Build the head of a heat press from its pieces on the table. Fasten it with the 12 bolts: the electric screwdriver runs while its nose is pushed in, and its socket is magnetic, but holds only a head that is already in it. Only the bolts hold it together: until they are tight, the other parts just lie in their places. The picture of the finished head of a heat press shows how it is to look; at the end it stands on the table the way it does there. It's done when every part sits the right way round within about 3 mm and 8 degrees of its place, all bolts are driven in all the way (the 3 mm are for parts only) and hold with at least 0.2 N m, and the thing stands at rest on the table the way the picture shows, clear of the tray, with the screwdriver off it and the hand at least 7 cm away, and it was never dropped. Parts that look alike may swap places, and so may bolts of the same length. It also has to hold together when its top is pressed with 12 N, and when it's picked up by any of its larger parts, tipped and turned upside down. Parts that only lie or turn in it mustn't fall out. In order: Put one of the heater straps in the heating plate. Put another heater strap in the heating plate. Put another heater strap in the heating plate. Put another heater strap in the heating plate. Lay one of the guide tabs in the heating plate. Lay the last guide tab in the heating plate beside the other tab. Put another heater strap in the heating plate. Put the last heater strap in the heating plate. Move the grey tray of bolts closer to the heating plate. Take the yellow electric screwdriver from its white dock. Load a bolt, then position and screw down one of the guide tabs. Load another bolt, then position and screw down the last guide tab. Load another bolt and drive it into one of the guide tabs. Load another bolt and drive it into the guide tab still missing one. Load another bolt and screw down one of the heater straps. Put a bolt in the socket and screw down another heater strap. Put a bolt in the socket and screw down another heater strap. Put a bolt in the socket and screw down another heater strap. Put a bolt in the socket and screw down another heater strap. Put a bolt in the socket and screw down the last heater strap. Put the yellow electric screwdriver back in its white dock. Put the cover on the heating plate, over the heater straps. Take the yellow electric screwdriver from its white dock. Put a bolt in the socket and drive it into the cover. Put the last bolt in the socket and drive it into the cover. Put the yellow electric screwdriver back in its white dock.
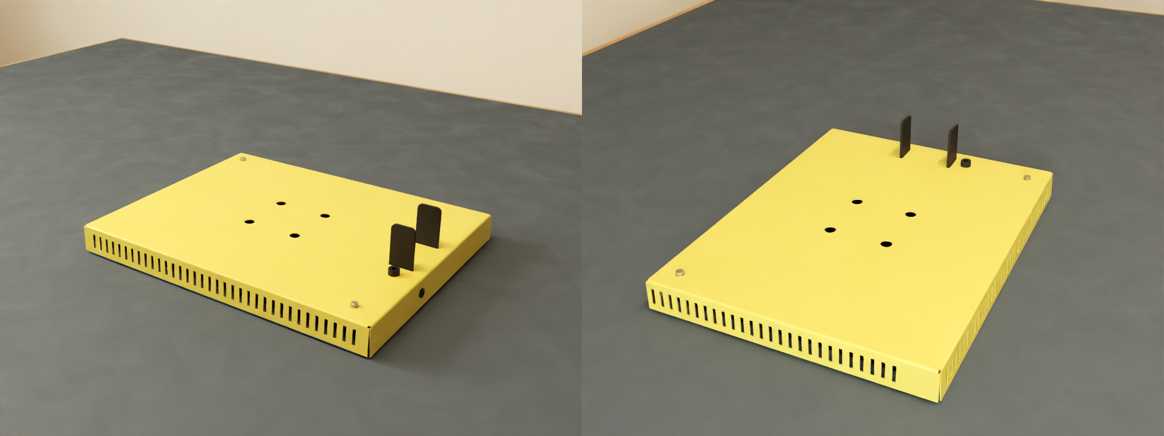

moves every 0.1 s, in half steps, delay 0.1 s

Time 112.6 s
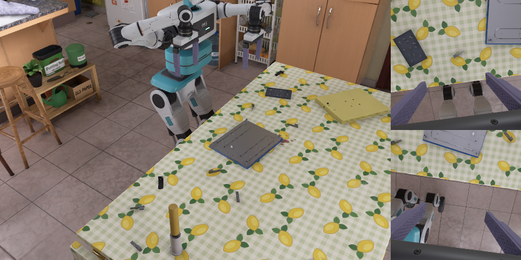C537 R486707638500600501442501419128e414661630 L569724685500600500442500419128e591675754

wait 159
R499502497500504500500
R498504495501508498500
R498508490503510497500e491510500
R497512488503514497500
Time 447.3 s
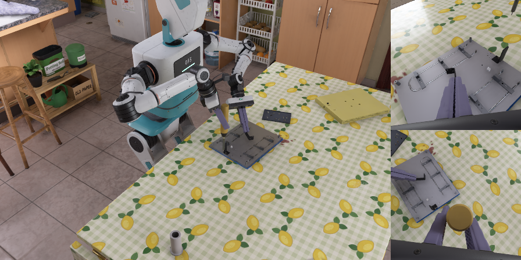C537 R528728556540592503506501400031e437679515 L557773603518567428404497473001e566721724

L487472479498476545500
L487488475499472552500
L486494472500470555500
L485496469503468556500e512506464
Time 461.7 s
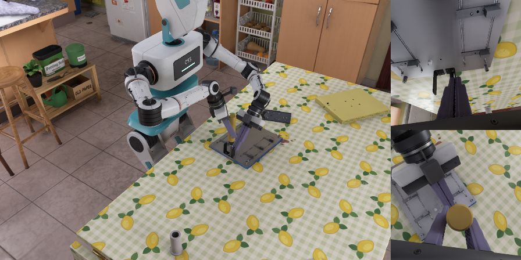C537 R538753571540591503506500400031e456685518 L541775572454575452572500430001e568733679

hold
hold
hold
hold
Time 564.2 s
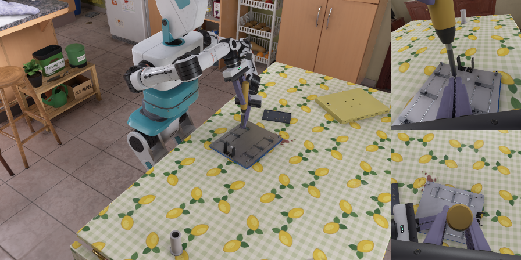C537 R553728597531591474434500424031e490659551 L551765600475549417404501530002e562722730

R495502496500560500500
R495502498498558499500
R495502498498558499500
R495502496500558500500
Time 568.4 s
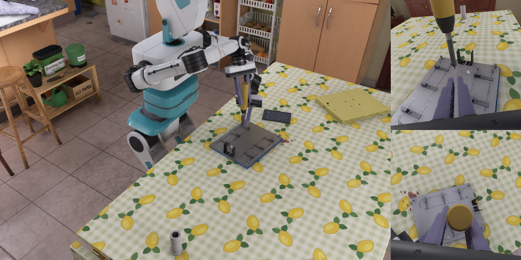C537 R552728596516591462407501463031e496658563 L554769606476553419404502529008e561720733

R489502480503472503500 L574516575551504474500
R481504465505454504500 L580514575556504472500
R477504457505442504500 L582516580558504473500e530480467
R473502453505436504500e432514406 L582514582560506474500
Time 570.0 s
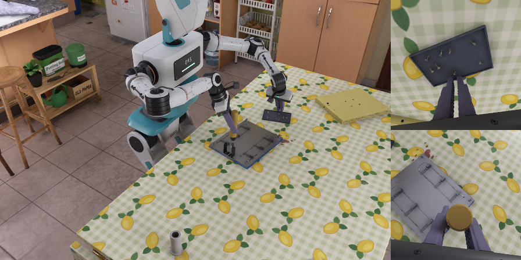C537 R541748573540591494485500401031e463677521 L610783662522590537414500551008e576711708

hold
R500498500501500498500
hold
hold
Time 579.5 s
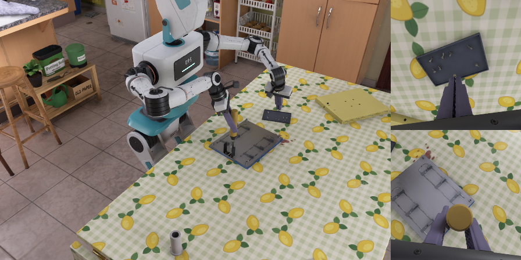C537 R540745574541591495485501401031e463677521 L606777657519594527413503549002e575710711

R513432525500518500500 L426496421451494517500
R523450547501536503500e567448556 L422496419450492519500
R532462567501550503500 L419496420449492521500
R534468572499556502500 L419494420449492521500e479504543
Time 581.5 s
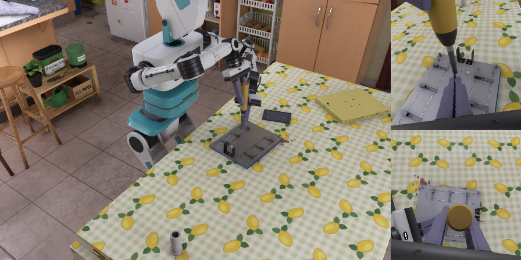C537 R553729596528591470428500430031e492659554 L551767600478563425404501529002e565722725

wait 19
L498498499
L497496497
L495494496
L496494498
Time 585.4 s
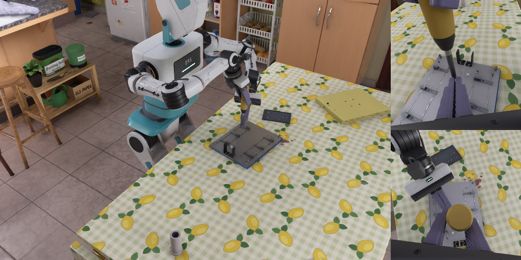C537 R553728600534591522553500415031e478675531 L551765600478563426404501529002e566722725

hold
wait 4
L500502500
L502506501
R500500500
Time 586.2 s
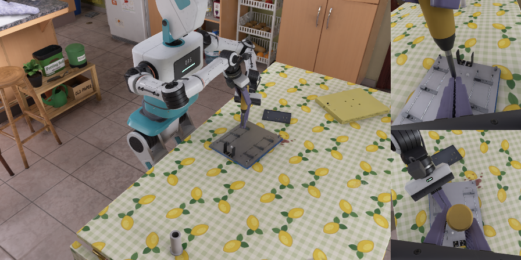C537 R553728600535591521553500415031e478675531 L551765599478563426404501529002e566722725

R500498500500506500500 L501502503
R501496498500528500500e501478507 L500498500
R502496496500548500500 L500494500
R500498496500558500500 L499494502
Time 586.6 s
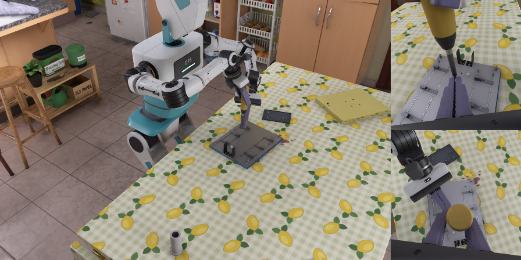C537 R553728600536592518544500410031e478673531 L551766600478563426404501529002e566722725

R501500494500560500500
R499500493500558500500
R498500495500558500500
R498498495498560499500
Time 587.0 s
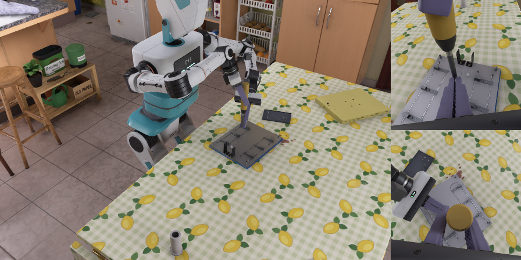C537 R554728598541591501502501400031e481667536 L551765600478563426404501529001e566721725

R498498495499560502500
R498498495499560502500e525472548
R497500497500560500500
R496498498498558499500
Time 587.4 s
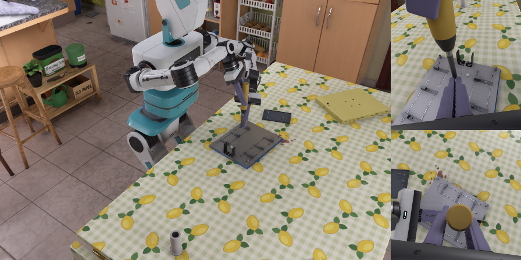C537 R554728597538591485463500407031e487661546 L551765600478563426404501529002e566721725

R497498497500552500500
R497498497500532500500
hold
hold
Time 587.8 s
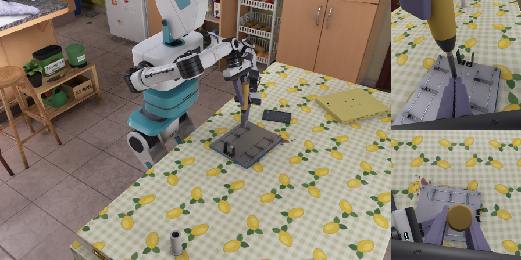C537 R553728596528591471428500431031e492659554 L551765600478563426404501529001e566722725

hold
L500500500
hold
hold
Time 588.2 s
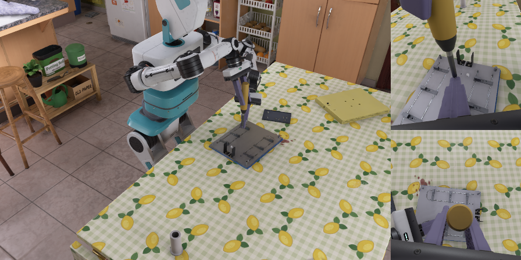C537 R553728596528591471428500431031e492659554 L551765600478563426404501529000e566722725

hold
hold
hold
hold
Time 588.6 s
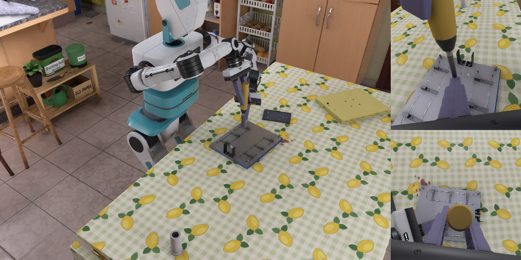C537 R553728596529591470428500431031e492659554 L551765600478563426404501529000e566722725

L500500500500500500514
L500500500500500500509
hold
L500500500
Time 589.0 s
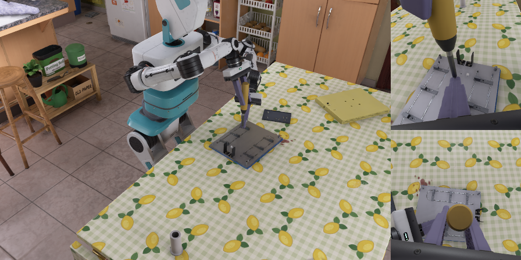C537 R553728596529591471428500431031e492659554 L551765600478563426404501529000e566722725

hold
hold
hold
L502512510
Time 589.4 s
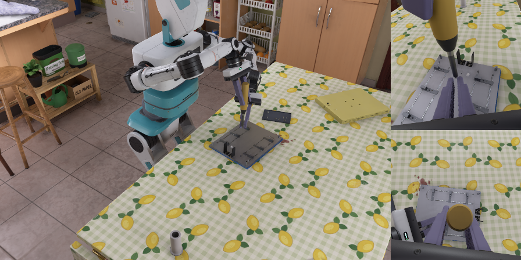C537 R553728596528591471428500431031e492659554 L551765600478563426404501529008e566722725

L507526523502500501500
R499498502 L521532547514498504500
L534532567529496504500
R502504514502488501500 L547524578543492506500
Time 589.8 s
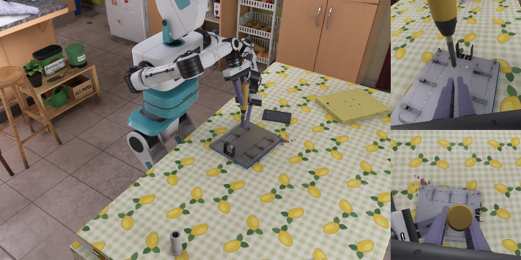C537 R553728596528591471428500431031e492659554 L553770605477566428404498529008e565720728

R505508528503472503500 L556516582554490506500
R508514545504456506500 L558508585559488504500
R511518559504442506500 L558506587560486503500
R512520567503436503500 L559506590561486501500e526478461
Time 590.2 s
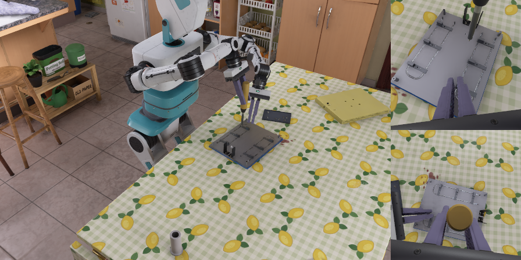C537 R554730602531593478443500418031e493661554 L565773623479587455403486518008e567715727

R516518568503434499500 L557506593560486498500
R517518571502432496500 L558504596559484496500
R514522572502434495500 L557504598561484492500
R515532559501444494500 L558502596559484489500
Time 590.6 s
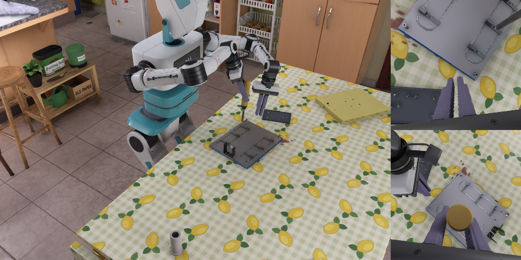C537 R557734615536593494483501401031e496667554 L576774640482598489402483502008e572711719

R516544538501456494500 L557502589558484487500e519486456
R513548519500474496500 L550514575550486487500e517482462
R507542503 L540528557538490488500e512486468
R502526501500498500500 L524534535523496493500e508492477
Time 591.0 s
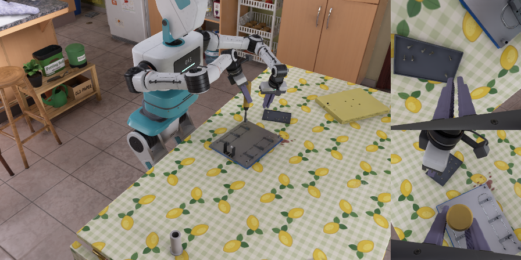C537 R561744627540591510523501403031e499675554 L590776661489594532402495483008e576708711

L509534515
R498500499 L503522503
L499508502501500498500
L500502500
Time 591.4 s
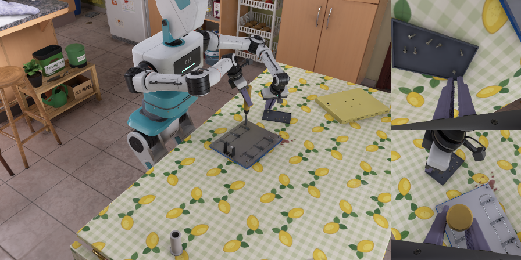C537 R561748627540591510524501403031e499677554 L593783666492590542402499481008e576708708

hold
hold
hold
hold
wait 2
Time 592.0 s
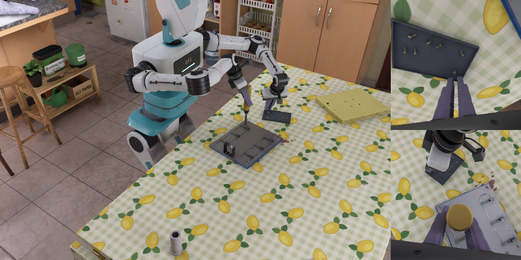C537 R561748627540591510524501403031e499677554 L593783666492590542402500481008e576708708

hold
hold
hold
R500498500
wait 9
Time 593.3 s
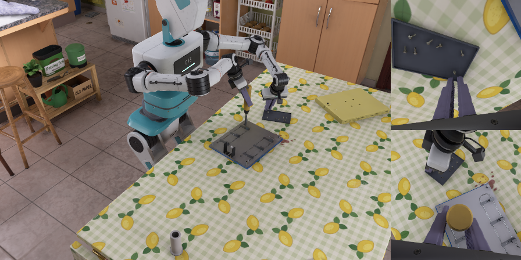C537 R561748627540591510524501403031e499677554 L593783666492590542402500481008e576708708

hold
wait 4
L500502500
R498502499 L499510497
R498506499 L499516497
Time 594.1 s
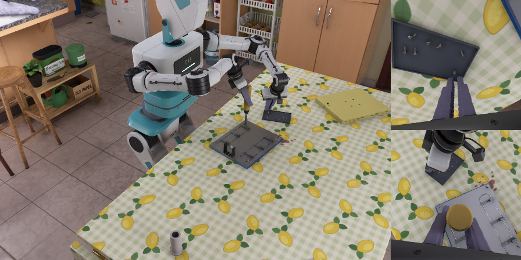C537 R561748627540591510524501403031e499677554 L593783666492590542402500481008e576708708

R498506499 L501516498
R498504499 L503510499
R498504499 L500504500
R501504498 L500504500
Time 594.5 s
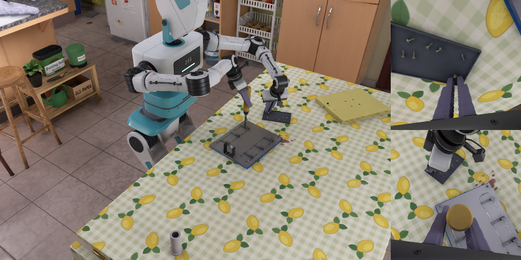C537 R561749627540591510524500403031e499677553 L593786665492590542402500481008e576709707

hold
R500500500
hold
R500498500
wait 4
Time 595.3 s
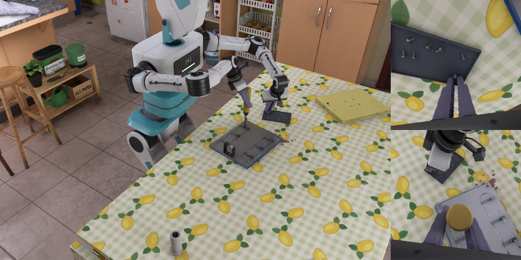C537 R561750627540591510524501403031e499678553 L594786665492590542402500481008e576709707

R500502500
R499506502
hold
hold
hold
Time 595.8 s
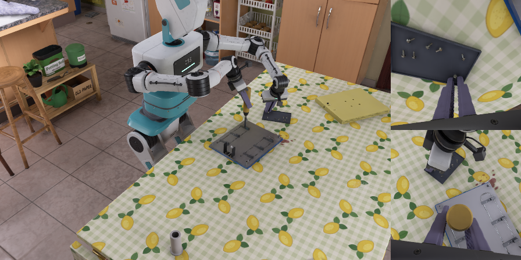C537 R561751627540591510524500403031e499678553 L593786665492590542402500481008e576709707

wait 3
L500504500500500500492
R500504500
R501506498
R501510498
R502512501
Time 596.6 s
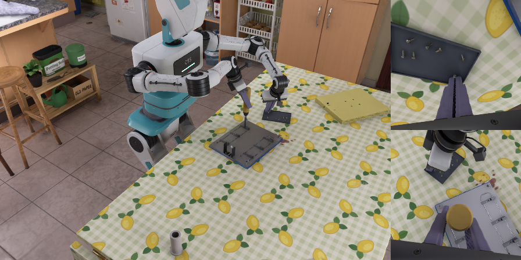C537 R561751627540591510524501403031e499678553 L593786665492590542402500481002e576709707

R502512501
R500512500
hold
hold
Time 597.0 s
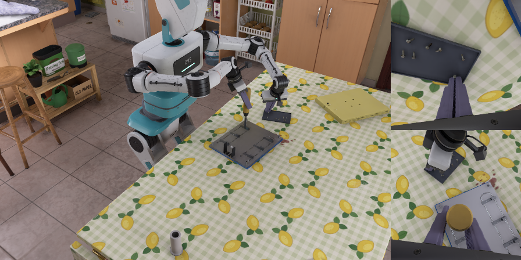C537 R561752627540591510524500403031e499678553 L593786665492590542402500481002e576709707

hold
R501510498
L502500501
L500496500
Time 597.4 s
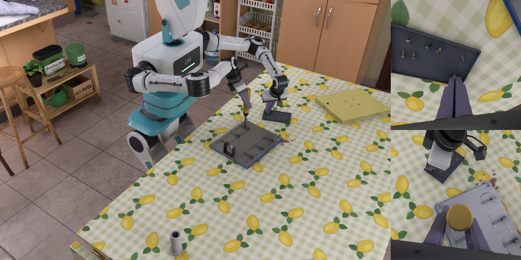C537 R561752627540591510524500403031e499679553 L593786665492590542402500481002e576709707

R500512500 L500490500
L498484499
L499486497
hold
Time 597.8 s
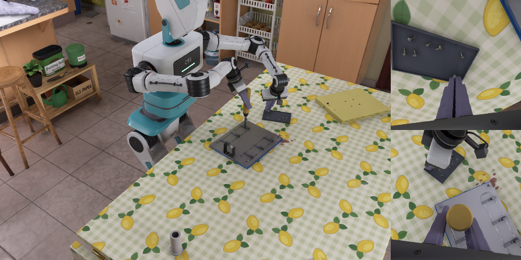C537 R561752627540591510524500403031e499679553 L593783665492590542402501481002e576709707

R501512498
hold
hold
R502512501
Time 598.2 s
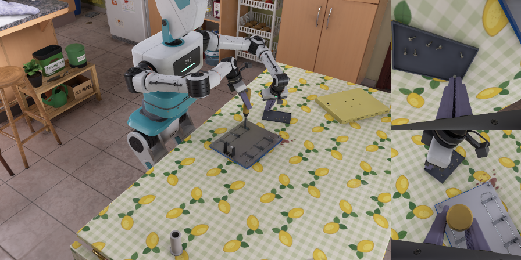C537 R561752627540591510524501403031e499679553 L593783665492590542402500481002e577708707

hold
hold
R501512498
hold
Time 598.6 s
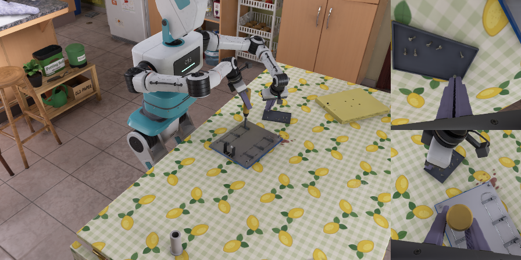C537 R561752627540591510524500403031e500679554 L593783665492590542402500481002e577708707

R500512500
hold
hold
hold
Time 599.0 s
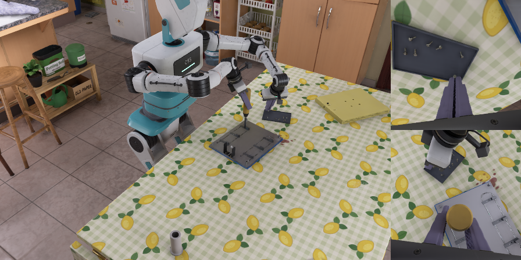C537 R561752627540591510524500403031e500679553 L593783665492590542402500481002e577708707

R500512500
hold
hold
hold
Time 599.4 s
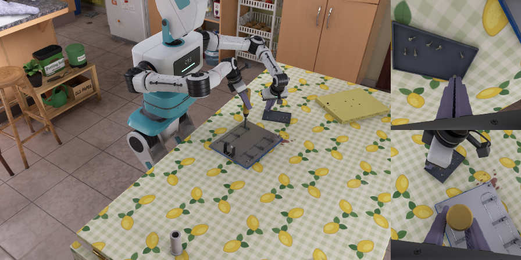C537 R561752627540591510525500403031e500679553 L593783665492590542402500481002e577708707

hold
hold
hold
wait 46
R500504500 L500494500
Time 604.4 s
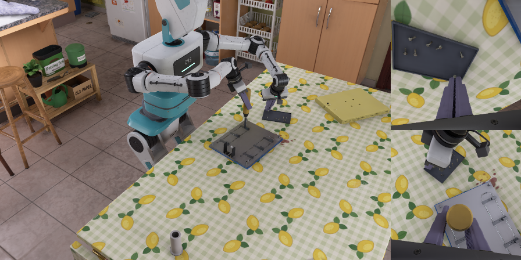C537 R561752627540591510524500403031e500679554 L593783665492590542402500481002e577708707

R497486501 L497476497495500502500
R496464494500506500500 L488466482487502505500
R492438479501516503500 L469472456472508509500e497484523
R488424458501528503500 L451482428456512511500
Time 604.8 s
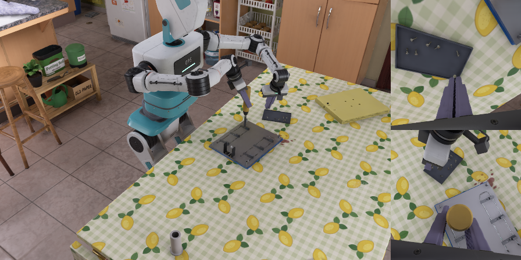C537 R560747626540591509521500402031e499677553 L591778662490593535402496483002e576707709

R484432438499542502500 L440492408444516512500
R482440426499550502500 L437496400440518513500
R484442418499554502500 L436496402437518509500
R485446421498550499500e468456484 L436492404436516507500
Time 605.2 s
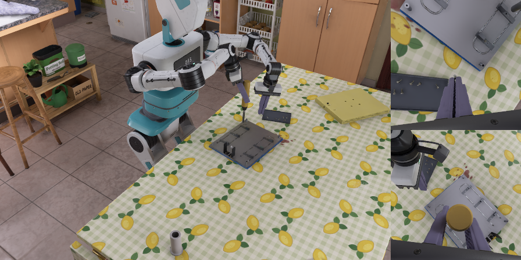C537 R557733612539592496488501401031e493668549 L578776643484599497401484500002e574707717

R485456434497542497500 L436490404435516504500
R489476451499532497500 L435488401434516501500
R491502470500518500500 L434486398433514499500e479516532
R495516482498508499500 L436482402436512496500
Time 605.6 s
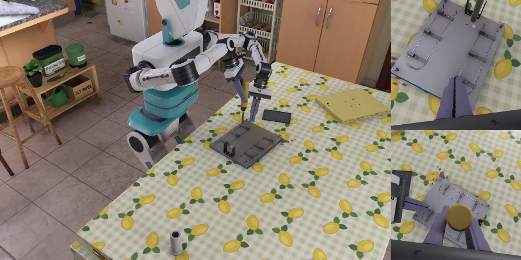C537 R554726599537591485461501408031e487661546 L564774621479586454403487520002e569710726

L442476409444510493500
L454474421457506494500
L470480441475504498500
L484486462489502500500
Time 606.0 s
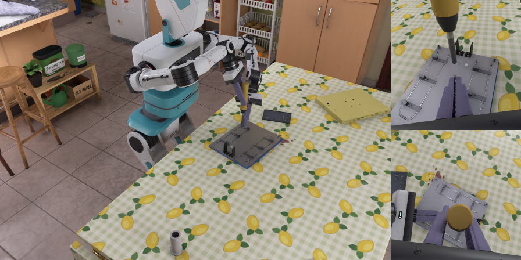C537 R553728597537591483459500409031e487662545 L552769603478565428404499529002e567715727

L495494482
hold
L500500500
hold
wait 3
